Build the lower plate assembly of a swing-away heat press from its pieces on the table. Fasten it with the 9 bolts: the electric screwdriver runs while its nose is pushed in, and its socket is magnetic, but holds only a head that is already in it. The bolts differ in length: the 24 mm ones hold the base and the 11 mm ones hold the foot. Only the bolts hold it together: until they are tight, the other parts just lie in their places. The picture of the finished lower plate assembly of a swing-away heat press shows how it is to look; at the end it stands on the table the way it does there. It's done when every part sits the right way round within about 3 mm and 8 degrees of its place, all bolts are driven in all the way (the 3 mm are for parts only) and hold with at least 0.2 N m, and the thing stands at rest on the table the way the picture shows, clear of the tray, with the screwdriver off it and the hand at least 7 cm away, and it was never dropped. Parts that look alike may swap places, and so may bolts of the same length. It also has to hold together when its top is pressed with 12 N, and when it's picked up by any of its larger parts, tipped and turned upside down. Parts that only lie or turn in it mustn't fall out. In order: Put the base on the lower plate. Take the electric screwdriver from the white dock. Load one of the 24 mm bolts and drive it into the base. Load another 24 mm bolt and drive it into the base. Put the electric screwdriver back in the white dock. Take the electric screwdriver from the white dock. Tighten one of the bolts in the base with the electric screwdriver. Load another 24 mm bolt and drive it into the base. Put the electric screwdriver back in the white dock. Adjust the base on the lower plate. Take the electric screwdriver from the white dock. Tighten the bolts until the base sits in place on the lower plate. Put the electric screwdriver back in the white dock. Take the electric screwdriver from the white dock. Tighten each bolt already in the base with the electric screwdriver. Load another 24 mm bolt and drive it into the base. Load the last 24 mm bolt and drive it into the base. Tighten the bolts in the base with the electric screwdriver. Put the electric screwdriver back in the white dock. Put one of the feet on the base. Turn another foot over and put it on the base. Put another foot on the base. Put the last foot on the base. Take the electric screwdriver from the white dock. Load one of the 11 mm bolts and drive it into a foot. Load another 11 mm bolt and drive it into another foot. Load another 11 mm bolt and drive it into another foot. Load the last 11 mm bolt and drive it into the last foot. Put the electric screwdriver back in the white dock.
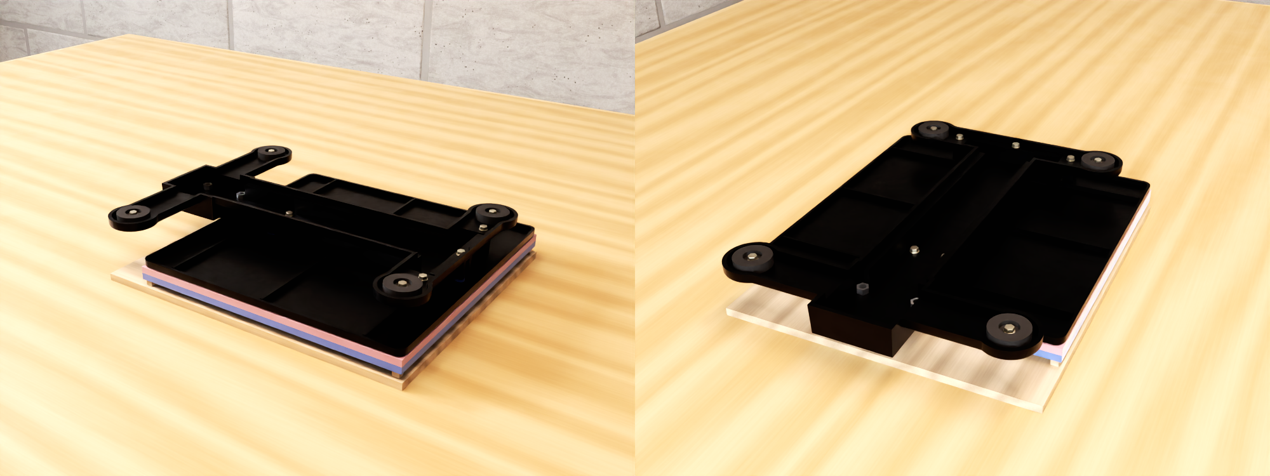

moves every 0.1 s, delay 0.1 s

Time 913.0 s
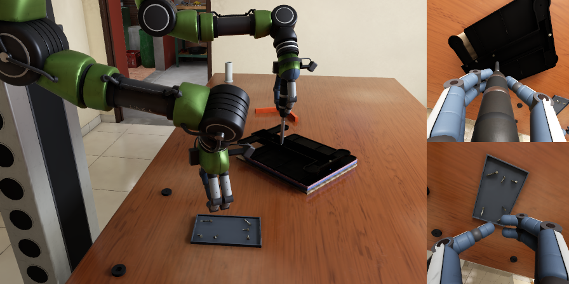C525 R496607405500600500533500406010t500486629i512513631m488513631e420526401 L548586493500600500516500401020t500519645i512483646m488481646e459524510

hold
hold
hold
hold
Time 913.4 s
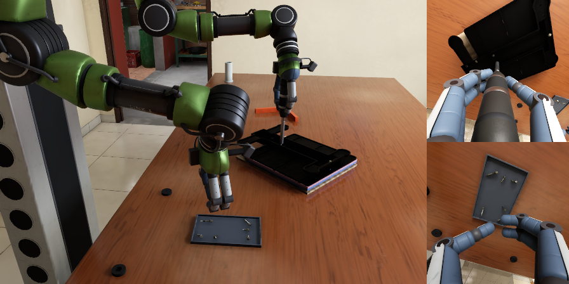C525 R496607405500600500533500406010t500486629i512513631m488513631e420526401 L548586493500600500516500401020t500519645i512483646m488481646e459524510

hold
hold
hold
hold
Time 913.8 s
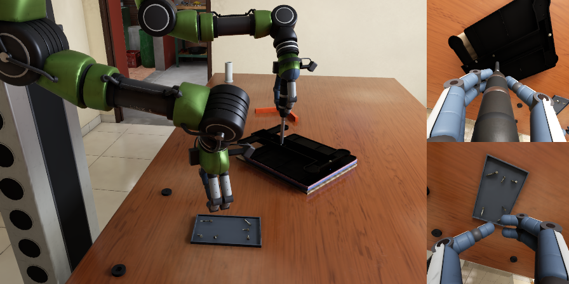C525 R496607405500600500533500406010t500486629i512513631m488513631e420526401 L548586493500600500516500401020t500519645i512483646m488481646e459524510

hold
hold
hold
hold
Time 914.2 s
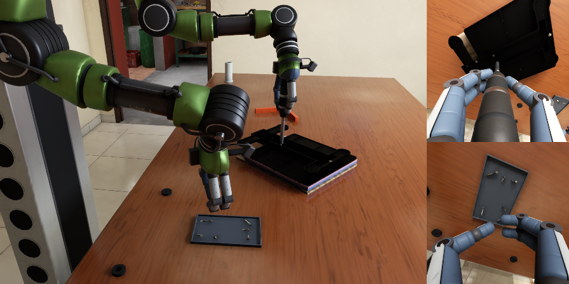C525 R496607405500600500533500406010t500486629i512513631m488513631e420526401 L548586493500600500516500401020t500519645i512483646m488481646e459524510

hold
hold
hold
hold
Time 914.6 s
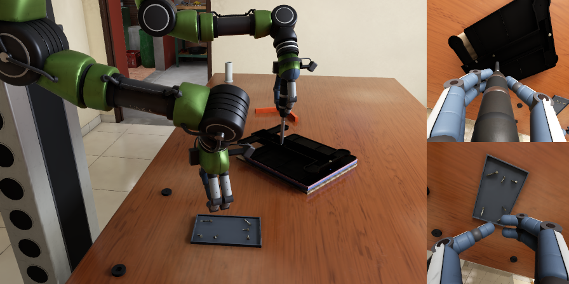C525 R496607405500600500533500406010t500486629i512513631m488513631e420526401 L548586493500600500516500401020t500519645i512483646m488481646e459524510

hold
hold
hold
hold
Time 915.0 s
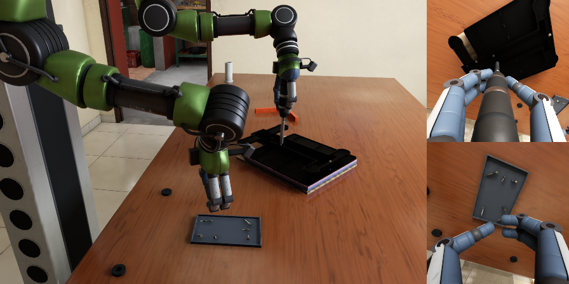C525 R496607405500600500533500406010t500486629i512513631m488513631e420526401 L548586494500600500516500401020t500519645i512483646m488481646e459524510

hold
hold
hold
hold
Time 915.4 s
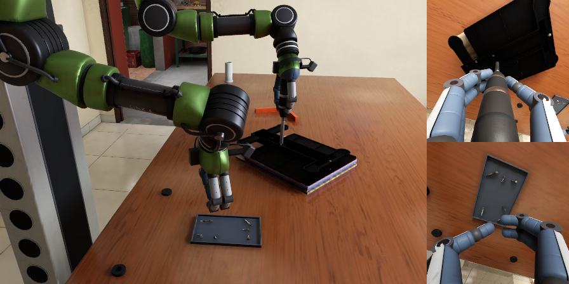C525 R496607405500600500533500406010t500486629i512513631m488513631e420526401 L548586493500600500516500401020t500519645i512483646m488481646e459524510

hold
hold
hold
hold
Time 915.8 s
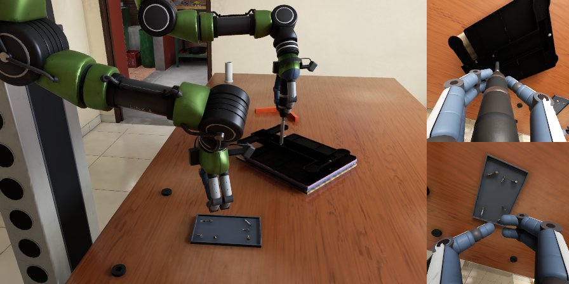C525 R496607405500600500533500406010t500486629i512513631m488513631e420526401 L548586493500600500516500401020t500519645i512483646m488481646e459524510

hold
hold
hold
hold
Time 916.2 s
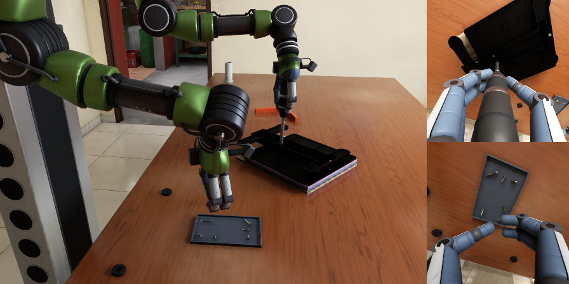C525 R496607405500600500533500406010t500486629i512513631m488513631e420526401 L548586493500600500516500401020t500519645i512483646m488481646e459524510

Li500521491
hold
hold
hold
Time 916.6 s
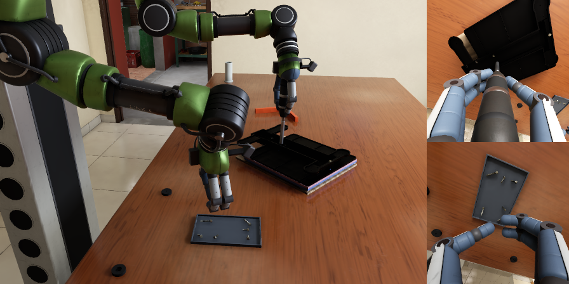C525 R496607405500600500533500406010t500486629i512513631m488513631e420526401 L548586493500600500516500401020t500519645i512483646m488481646e459524510

hold
hold
hold
L499501500
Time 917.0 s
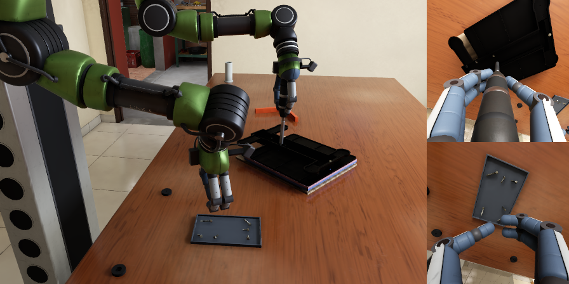C525 R496607405500600500533500406010t500486629i512513631m488513631e420526401 L548586493500600500516500401020t500519645i512483646m488481646e459524510

L499503500
L499504500
L499505500
L499505499
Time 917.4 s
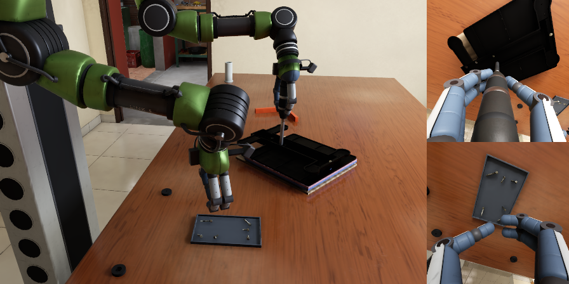C525 R496607405500600500533500406010t500486629i512513631m488513631e420526401 L548587494500600500516500401020t500519645i512483646m488481646e459524510

L499506499
L499505499
L498506500
L498505500
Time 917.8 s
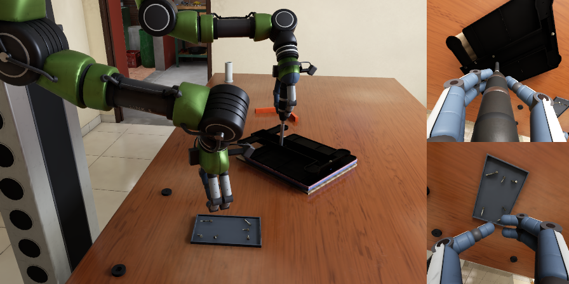C525 R496607405500600500533500406010t500486629i512513631m488513631e420526401 L548589493500600500516500401020t500519645i512483646m488481646e459524510

L498503500
hold
L499503500
hold
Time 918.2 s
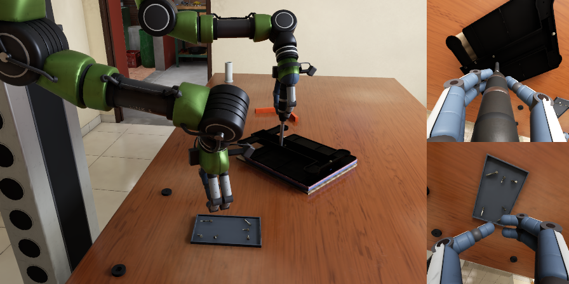C525 R496607405500600500533500406010t500486629i512513631m488513631e420526401 L548589493500600500516500401020t500519645i512483646m488481646e459524510

hold
L498503500
hold
L498504500
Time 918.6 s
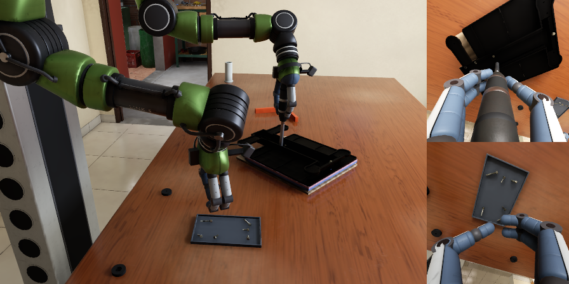C525 R496607405500600500533500406010t500486629i512513631m488513631e420526401 L548590493500600500516500401020t500519645i512483646m488481646e459524510

hold
hold
hold
hold
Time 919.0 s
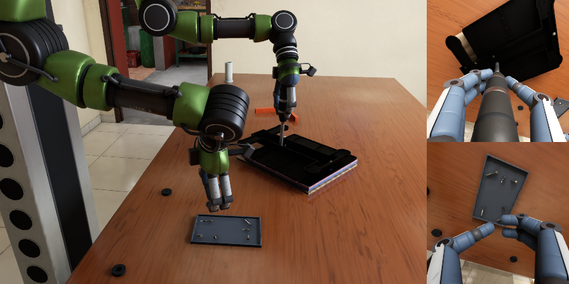C525 R496607405500600500533500406010t500486629i512513631m488513631e420526401 L548590493500600500516500401020t500519645i512483646m488481646e459524510

hold
hold
L498504500
hold
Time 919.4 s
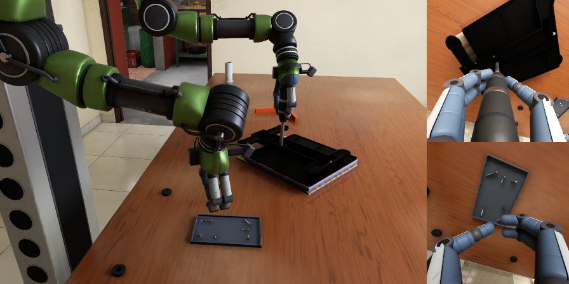C525 R496607405500600500533500406010t500486629i512513631m488513631e420526401 L548590493500600500516500401020t500519645i512483646m488481646e459524510

hold
hold
hold
hold
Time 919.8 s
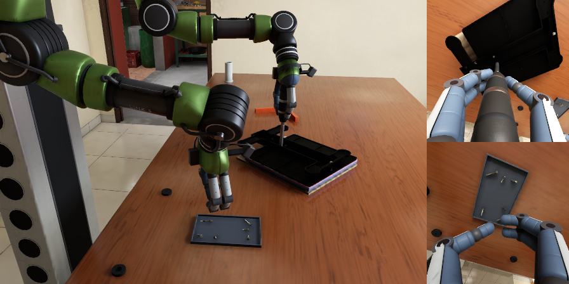C525 R496607405500600500533500406010t500486629i512513631m488513631e420526401 L548590493500600500516500401020t500519645i512483646m488481646e459524510

hold
L498504500
hold
hold
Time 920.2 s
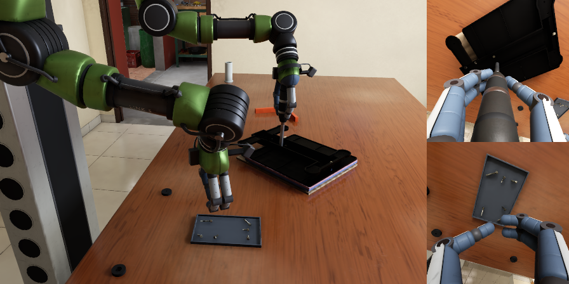C525 R496607405500600500533500406010t500486629i512513631m488513631e420526401 L548590493500600500516500401020t500519645i512483646m488481646e459524510

hold
hold
hold
L498504500
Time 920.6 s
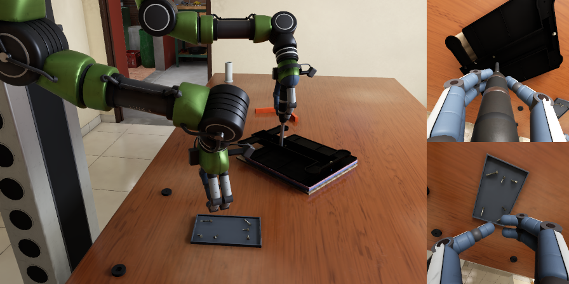C525 R496607405500600500533500406010t500486629i512513631m488513631e420526401 L548590493500600500516500401020t500519645i512483646m488481646e459524510

hold
hold
hold
hold
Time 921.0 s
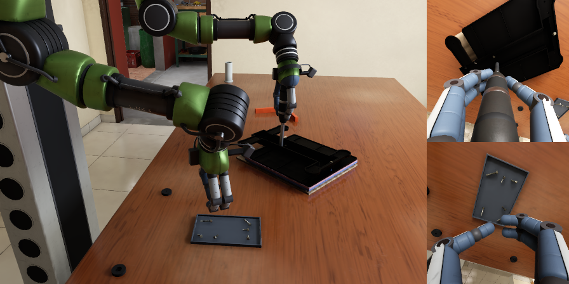C525 R496607405500600500533500406010t500486629i512513631m488513631e420526401 L548591493500600500516500401020t500519645i512483646m488481646e459524510

hold
hold
L498504500
hold
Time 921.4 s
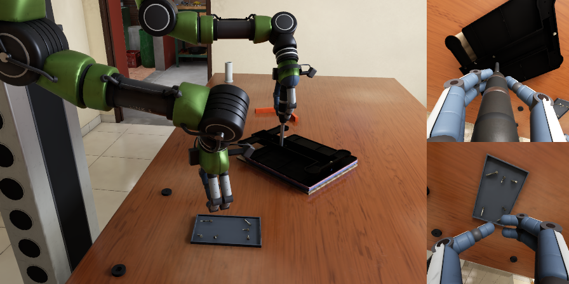C525 R496607405500600500533500406010t500486629i512513631m488513631e420526401 L548591493500600500516500401020t500519645i512483646m488481646e459524510

hold
hold
hold
hold
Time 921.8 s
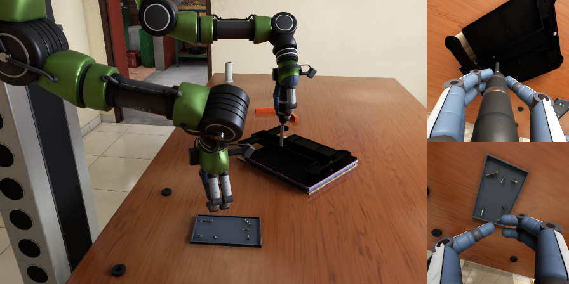C525 R496607405500600500533500406010t500486629i512513631m488513631e420526401 L548591493500600500516500401020t500519645i512483646m488481646e460524510

hold
hold
hold
hold
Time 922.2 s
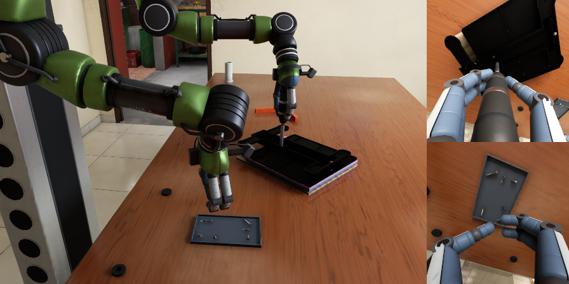C525 R496607405500600500533500406010t500486629i512513631m488513631e420526401 L548591493500600500516500401020t500519645i512483646m488481646e460524510

hold
hold
hold
hold
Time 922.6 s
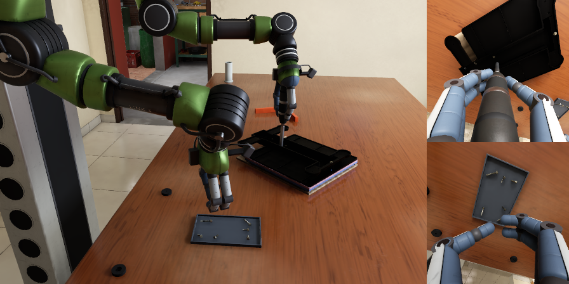C525 R496607405500600500533500406010t500486629i512513631m488513631e420526401 L548591493500600500516500401020t500519645i512483646m488481646e460524510

Lm500527487
hold
hold
hold
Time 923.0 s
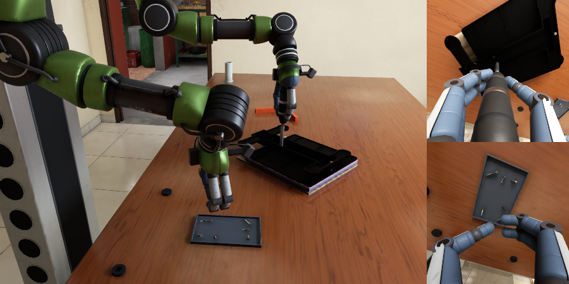C525 R496607405500600500533500406010t500486629i512513631m488513631e420526401 L548591493500600500516500401020t500519645i512483646m488481646e459524510

hold
hold
hold
hold
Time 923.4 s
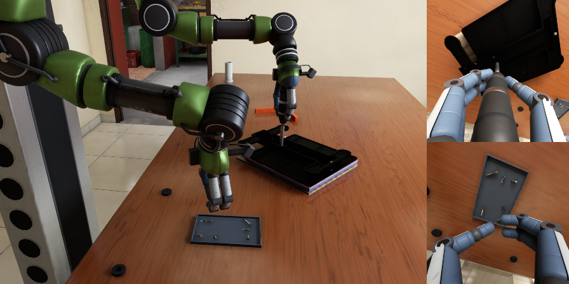C525 R496607405500600500533500406010t500486629i512513631m488513631e420526401 L548591493500600500516500401020t500519645i512483646m488481646e459524510

hold
hold
hold
hold
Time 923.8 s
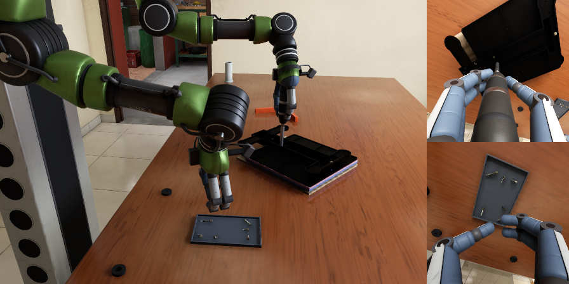C525 R496607405500600500533500406010t500486629i512513631m488513631e420526401 L548591493500600500516500401020t500519645i512483646m488481646e459524510

hold
hold
L498503500
hold
